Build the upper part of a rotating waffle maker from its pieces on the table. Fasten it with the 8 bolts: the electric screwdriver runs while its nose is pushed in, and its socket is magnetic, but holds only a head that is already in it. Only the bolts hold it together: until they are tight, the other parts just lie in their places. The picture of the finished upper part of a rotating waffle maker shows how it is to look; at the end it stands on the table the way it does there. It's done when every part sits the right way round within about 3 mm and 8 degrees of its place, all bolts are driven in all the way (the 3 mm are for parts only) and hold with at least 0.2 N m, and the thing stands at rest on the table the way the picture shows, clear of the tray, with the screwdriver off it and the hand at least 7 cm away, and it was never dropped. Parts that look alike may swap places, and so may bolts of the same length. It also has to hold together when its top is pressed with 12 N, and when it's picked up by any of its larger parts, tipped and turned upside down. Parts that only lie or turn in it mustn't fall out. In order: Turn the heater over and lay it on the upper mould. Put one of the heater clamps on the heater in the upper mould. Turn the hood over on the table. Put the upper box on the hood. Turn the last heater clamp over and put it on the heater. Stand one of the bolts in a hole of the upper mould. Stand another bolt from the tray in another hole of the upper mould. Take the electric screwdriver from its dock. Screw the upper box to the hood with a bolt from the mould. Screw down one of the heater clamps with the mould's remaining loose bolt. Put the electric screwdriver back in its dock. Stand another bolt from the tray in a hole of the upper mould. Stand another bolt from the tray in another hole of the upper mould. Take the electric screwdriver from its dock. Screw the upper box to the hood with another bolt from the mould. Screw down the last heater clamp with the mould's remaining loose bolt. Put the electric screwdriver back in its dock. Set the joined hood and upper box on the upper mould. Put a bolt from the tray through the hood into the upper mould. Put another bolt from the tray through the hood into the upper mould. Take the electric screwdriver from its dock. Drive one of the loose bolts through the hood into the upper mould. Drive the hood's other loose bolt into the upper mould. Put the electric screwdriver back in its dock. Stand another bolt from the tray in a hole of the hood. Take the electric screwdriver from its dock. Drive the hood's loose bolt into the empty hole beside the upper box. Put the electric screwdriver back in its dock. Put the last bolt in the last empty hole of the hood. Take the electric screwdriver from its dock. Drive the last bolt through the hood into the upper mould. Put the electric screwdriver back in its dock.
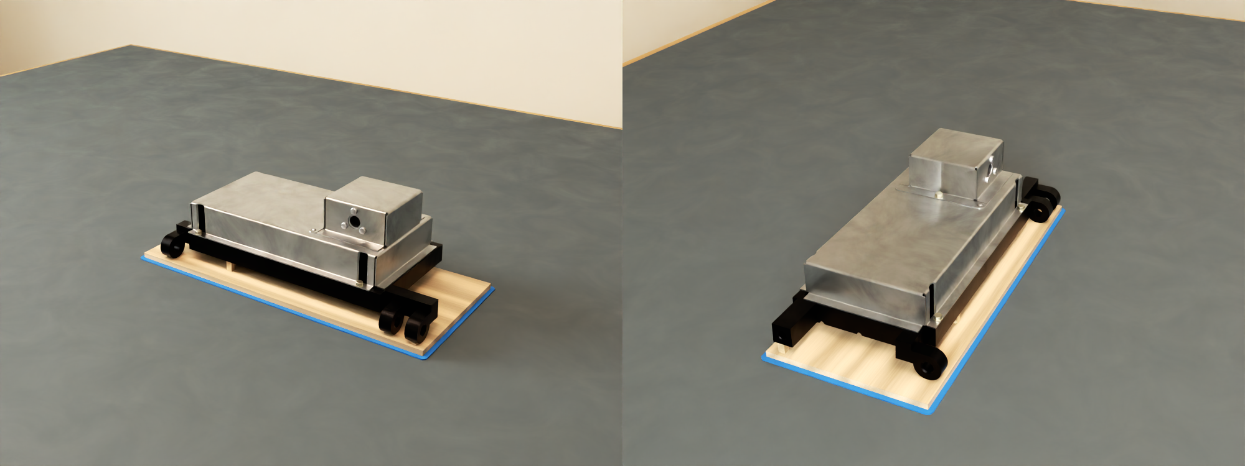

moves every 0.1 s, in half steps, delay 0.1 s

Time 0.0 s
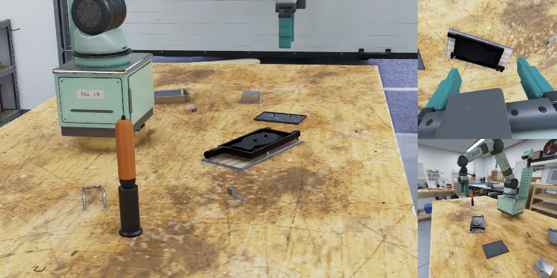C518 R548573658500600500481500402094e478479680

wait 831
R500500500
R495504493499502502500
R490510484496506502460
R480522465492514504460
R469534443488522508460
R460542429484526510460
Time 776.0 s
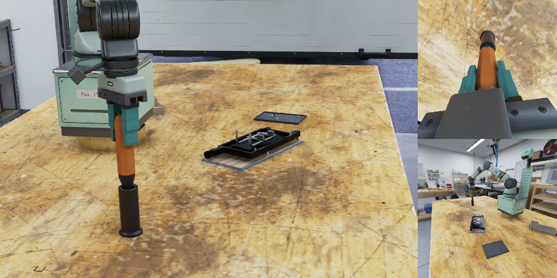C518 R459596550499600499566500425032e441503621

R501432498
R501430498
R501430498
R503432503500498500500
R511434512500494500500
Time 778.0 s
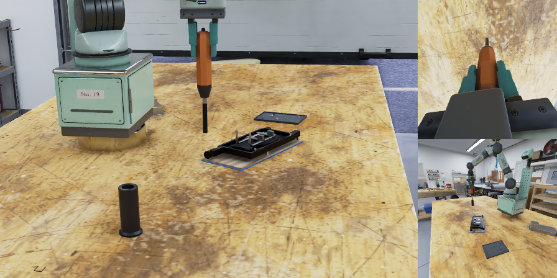C518 R500570611500600499600500501032e447472659

R561510586501466498500
R558512584500466500500
R558518587500464500500
R556522583500466500500
R555528584500466500500
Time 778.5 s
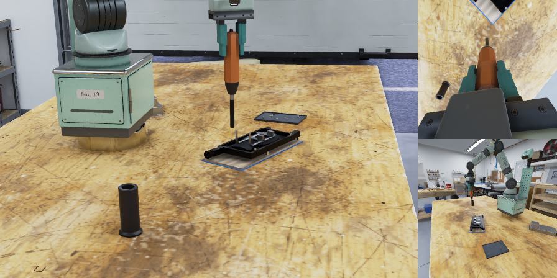C518 R516575633500600499595500532032e454472663

R555534581501466498500
R551538573501468498500
R541538557500474500500
R525530539500482500500
R513518519
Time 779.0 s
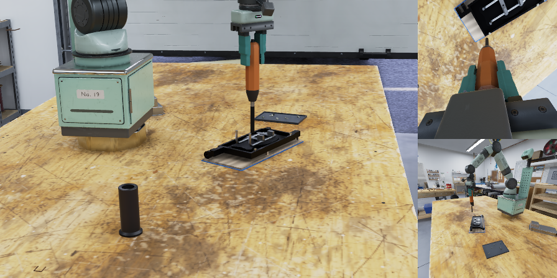C518 R528584650500600499584500555032e464476663

R505506507502498501500
R502500501500498500500
hold
hold
hold
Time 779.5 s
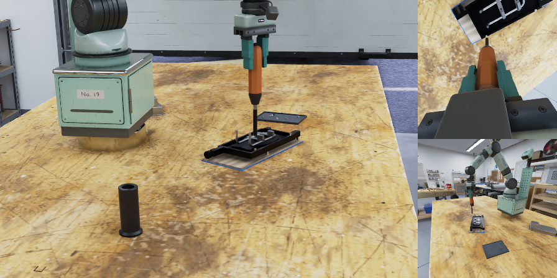C518 R528586651500600500583500556032e465477663

R500498500
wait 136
R500500500500502500500
R500506500500506500500
R500516500500506500500
R500528500500506500500
R500532500
R502528501500502500500
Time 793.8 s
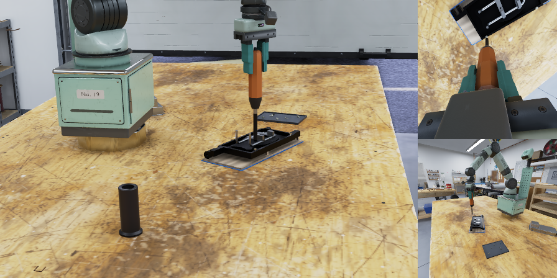C518 R528590651500600500585500553032e467479662

R502516501500502500500
R500506500
hold
R500498500
hold
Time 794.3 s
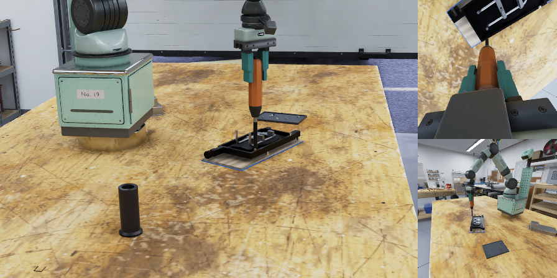C518 R528594651500600500586500552032e469480661

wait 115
R500498500500500503500
hold
R501498498
hold
hold
hold
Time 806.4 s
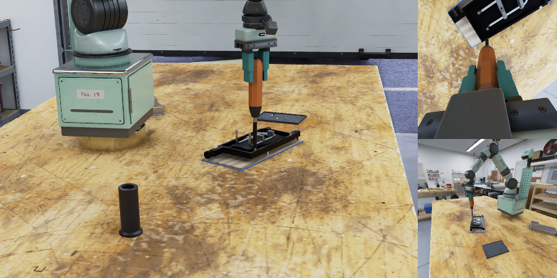C518 R529594651499600500586501552032e469480661

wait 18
R500500500
hold
hold
hold
hold
R500500500
hold
hold
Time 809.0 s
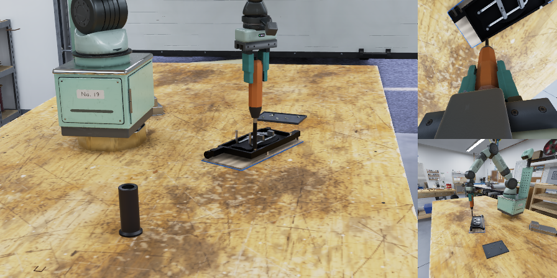C518 R528594651499600500586501552032e470481661

R502498501
hold
hold
R500500500
R498500499
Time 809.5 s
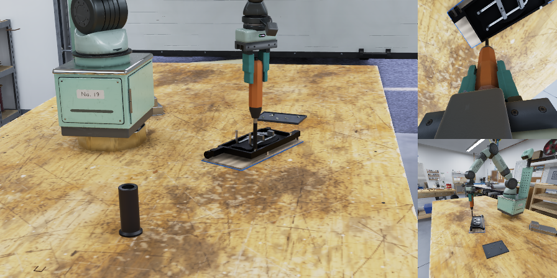C518 R529595651499600500586501552032e470481661

hold
hold
hold
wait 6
R500494500
R500488500
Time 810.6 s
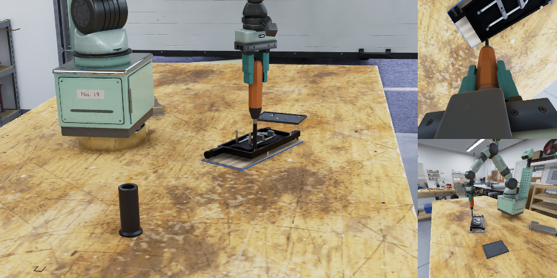C518 R528594651499600500586501552032e470481661

R501478498
R501468498
R502464501
R502466501
R500472500
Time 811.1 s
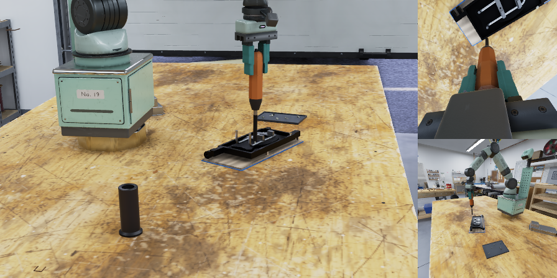C518 R529587651499600500586501552032e466478662

R500482500
R502490501
hold
hold
hold
hold
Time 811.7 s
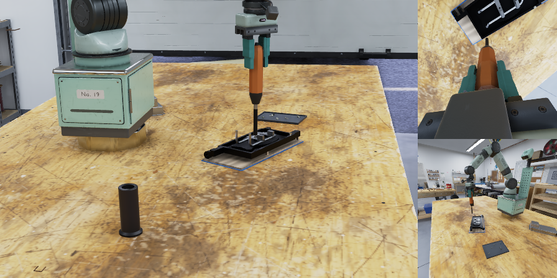C518 R529585651499600500586501552032e465477663

hold
hold
hold
hold
hold
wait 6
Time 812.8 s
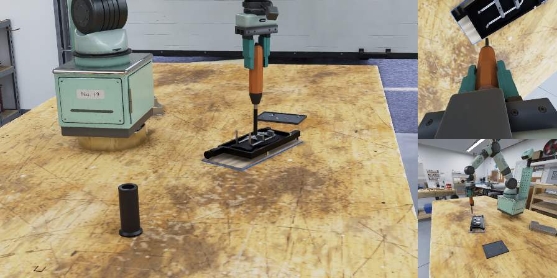C518 R529585651499600500586501552032e466477663

hold
hold
hold
hold
hold
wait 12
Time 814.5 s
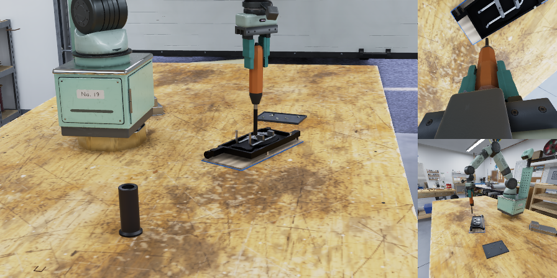C518 R529585651499600500586501552032e466477663

hold
hold
hold
hold
hold
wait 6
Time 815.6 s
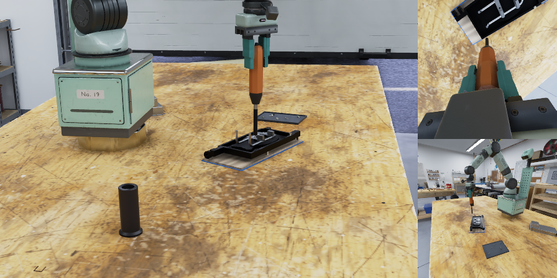C518 R529585651499600500586501552032e465477663

hold
hold
hold
hold
hold
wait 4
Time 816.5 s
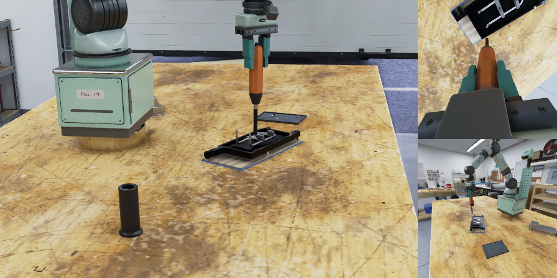C518 R529585651499600500586501552032e465477663

hold
hold
hold
hold
hold
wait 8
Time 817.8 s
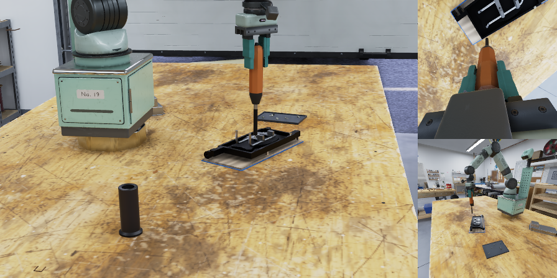C518 R529585651499600500586501552032e466477663

hold
hold
hold
hold
hold
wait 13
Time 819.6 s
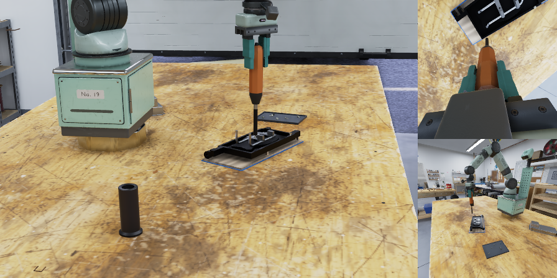C518 R529585651499600500586501552032e466477663

hold
hold
hold
hold
hold
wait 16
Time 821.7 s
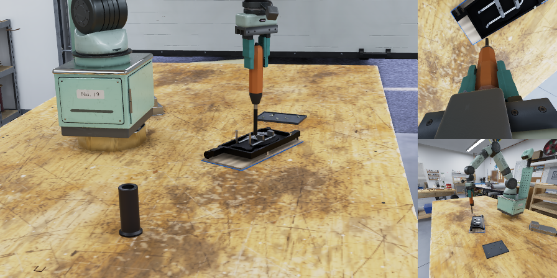C518 R529585651499600500586501552032e465477663

hold
hold
hold
hold
hold
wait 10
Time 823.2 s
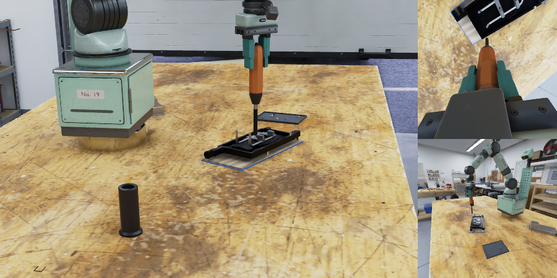C518 R529585651499600500586501552032e466477663

hold
hold
hold
hold
hold
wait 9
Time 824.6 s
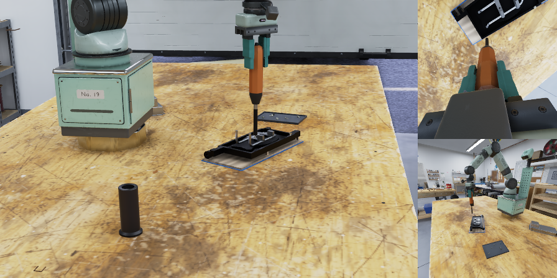C518 R529585651499600500586501552032e466477663

hold
hold
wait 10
R502496501
R507494511
R514490524500498500500
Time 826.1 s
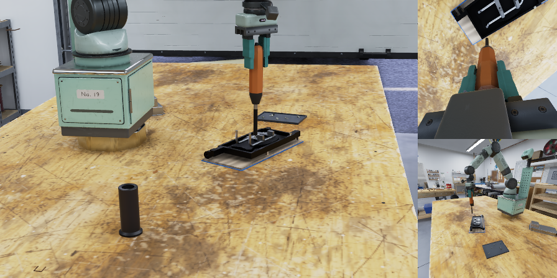C518 R529585651499600500586501552032e466477663

R522486549500494500500
R527482571500492500500
R523484589500490500500
R518486601500490500500
R507488602500490500500
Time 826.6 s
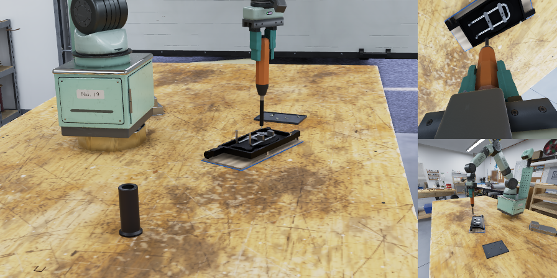C518 R535582671499600499582501558032e469476671

R496488603501490498500
R486490602501490498500
R479492602500490500500
R470492602502490501500
R466490599502488501500
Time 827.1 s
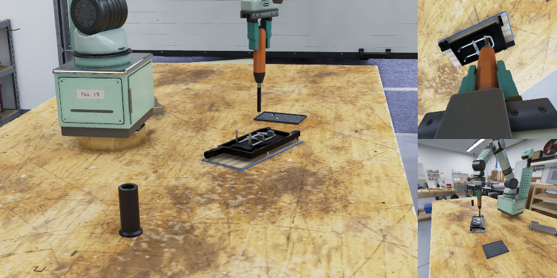C518 R532580698500600500576500565032e468473681

R461492598500488500500
R458496595500490500500
R454498597500490500500
R454496594500490500500
R450496596500490500500
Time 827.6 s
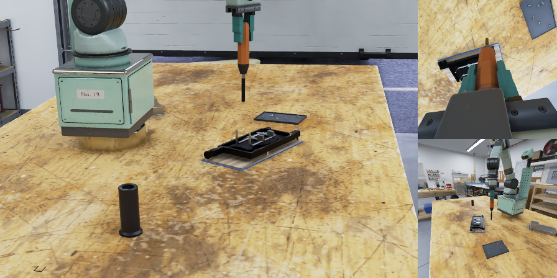C518 R520579724500600500569500572032e465470691

R446498590500490500500
R442500589500490500500
R437500586502490501500
R436498584502488501500
R435498582501488498500
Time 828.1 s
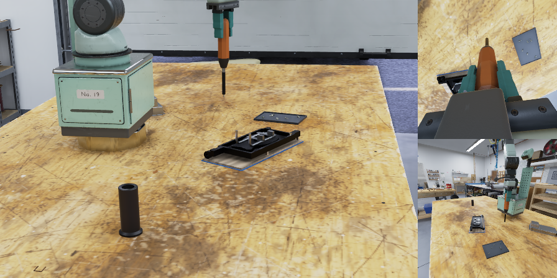C518 R507579745499600500563500578032e463469700

R431500578500490500500
R428502575500490500500
R425504576500490500500
R422506573500490500500
R416506571502490501500
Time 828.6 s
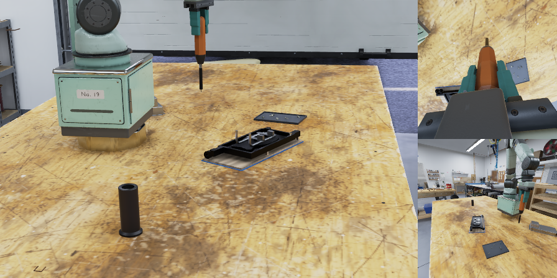C518 R488580765500600500555500583032e461469710

R417508564502490501500
R411510554500490500500
R409512544500490500500
R410516534500490500500
R420516525500492500500
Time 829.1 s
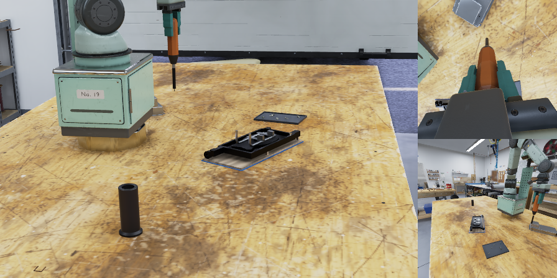C518 R463584781500600500546500589032e459471720

R445512517500494500500
R468508507
hold
R497500500
hold
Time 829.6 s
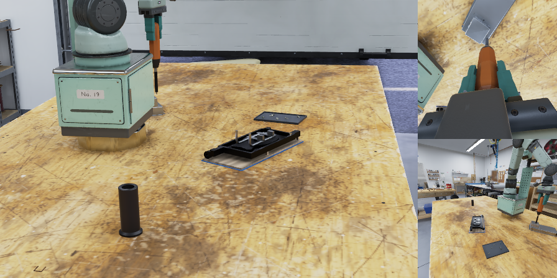C518 R455586783500600500544500590032e457471724

hold
hold
hold
hold
hold
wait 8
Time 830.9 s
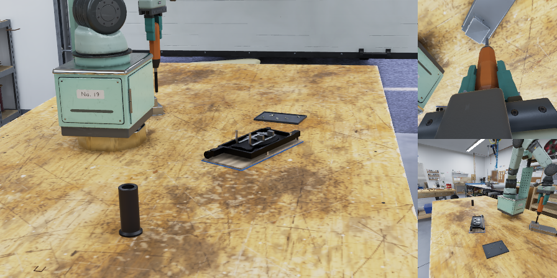C518 R455587783500600500544500590032e458471724

hold
hold
hold
hold
hold
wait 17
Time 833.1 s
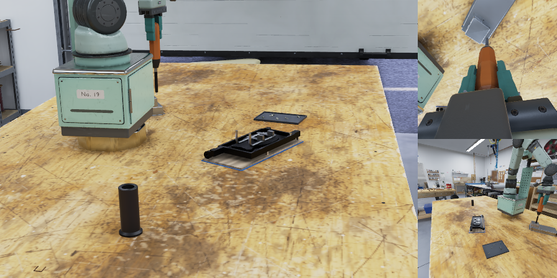C518 R455587783500600500544500590032e458471724

hold
hold
hold
hold
hold
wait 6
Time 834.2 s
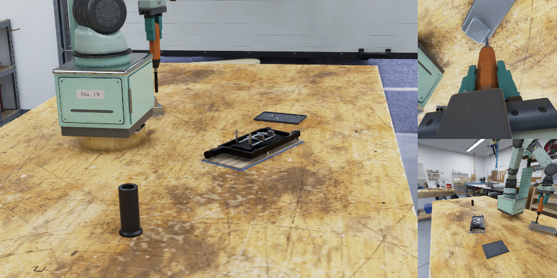C518 R455587783500600500544500590032e458471724

hold
hold
hold
hold
hold
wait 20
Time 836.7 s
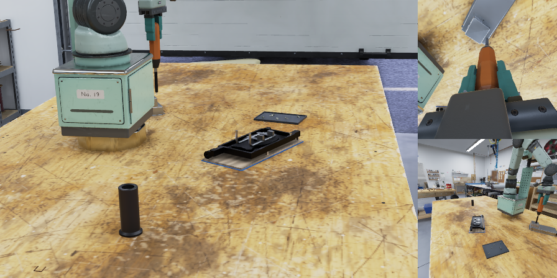C518 R455587783500600500544500590032e458471724

hold
hold
hold
hold
hold
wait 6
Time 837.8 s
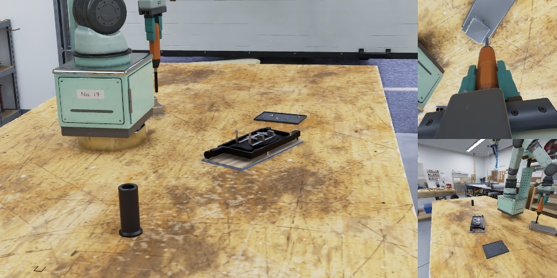C518 R455587783500600500544500590032e458471724

hold
hold
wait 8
R500502500
R502508501
R504520501
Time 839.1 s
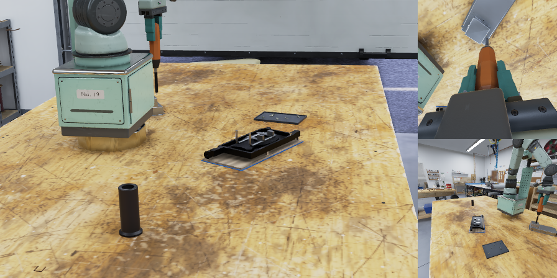C518 R455587783500600500544500590032e458472725

R504530501
R500528500
R498524499
R498512499
R500504500
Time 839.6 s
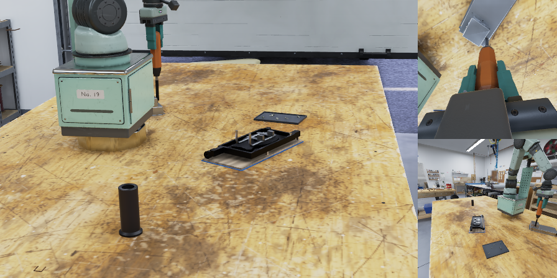C518 R455594783500600500544500590032e461475729

R500498500
hold
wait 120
R497496500
R496496499
hold
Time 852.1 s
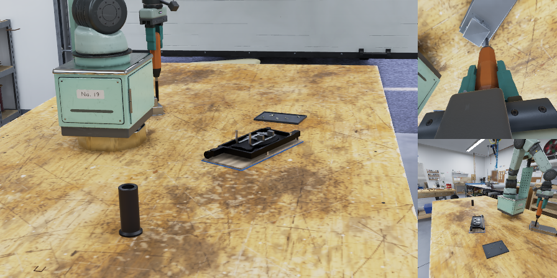C518 R455594783500600500544500590032e460474729

R498498499
hold
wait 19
R497498500501500498500
hold
R500498500
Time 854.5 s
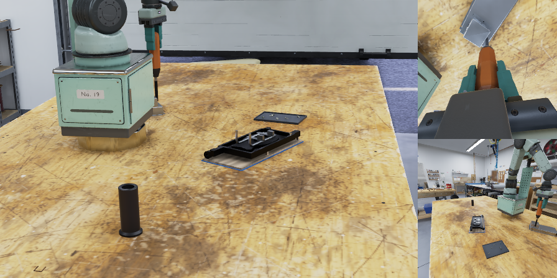C518 R454594783501600501544499590032e460474729

hold
hold
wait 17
R503498500499500502500
hold
hold
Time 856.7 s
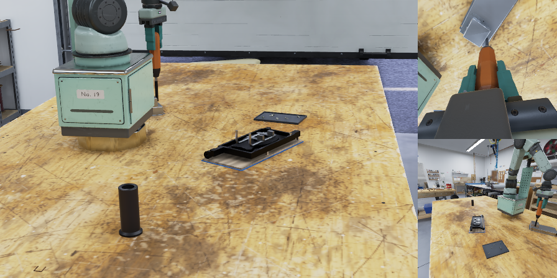C518 R455594783500600500544500590032e461474729

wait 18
R500500500
R500504500
R500506500
R500504500
R500504500
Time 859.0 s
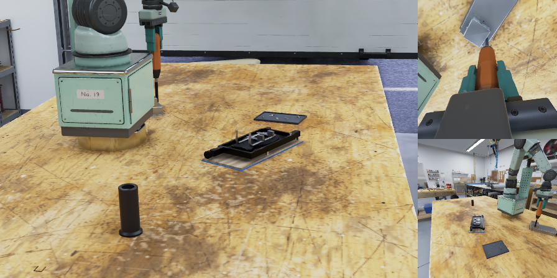C518 R455596783500600500544500590032e461475730

R500504500
R501504498
R500498500
hold
hold
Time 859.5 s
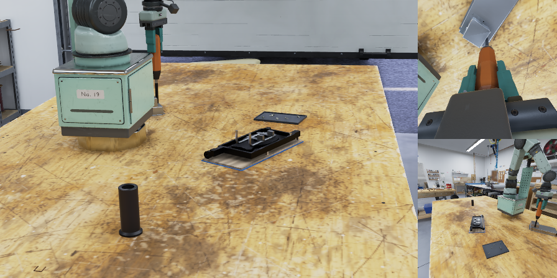C518 R455596783500600500544500590032e461475730

hold
hold
hold
hold
hold
hold
R499500502
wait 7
R503502497
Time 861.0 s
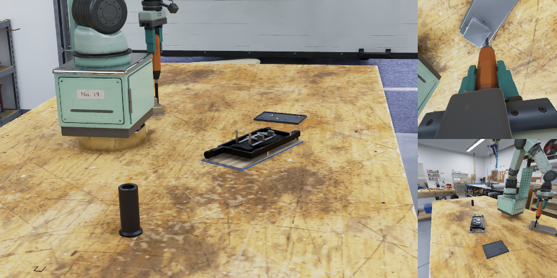C518 R455596783500600500544500590032e461475731

R504502495
hold
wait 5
R500502500
hold
R499506502
